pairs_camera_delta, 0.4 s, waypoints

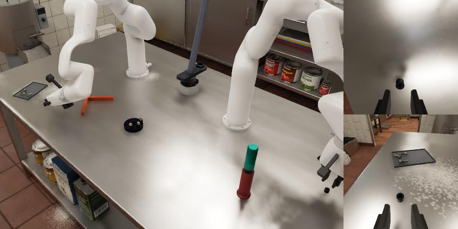R -551 -68 1460, -72 12 68, 55 -49 68, 30. L 535 212 1059, -1 81 59, -60 -47 65, 29. Camera 861, 0 -81 -59

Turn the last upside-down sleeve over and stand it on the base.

R: position x=-44 y=+7 z=+39 | L: rotation rx=+0.0 ry=-0.1 rz=+0.0
